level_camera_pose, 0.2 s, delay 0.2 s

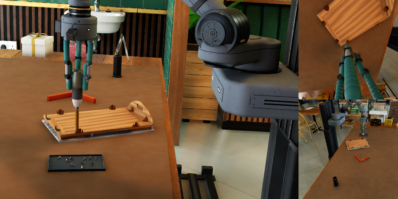R -191 353 1339, -2 100 1, 79 1 61, 37. Base. Camera 528, 2 28 96, 100 -6 0
R452588585498600501579501561037 B500500500

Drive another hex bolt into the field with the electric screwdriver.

R452589585498600501579501561020
